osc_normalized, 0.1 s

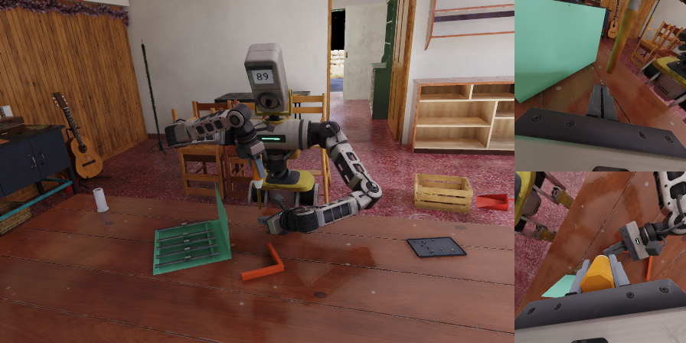R 371 15 1010, -18 18 -97, 70 72 0, 33. L 386 21 836, -48 -81 -33, -86 51 0, 2. Base. Camera 1347 304 1417, -89 -27 -37, -26 96 -6

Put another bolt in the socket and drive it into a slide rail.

[0.002, -0.001, -0.011, 0.000, 0.000, 0.000, 0.59, 0.000, -0.001, 0.005, -0.033, 0.016, 0.004, 1.00, 0.000, 0.000, 0.000]
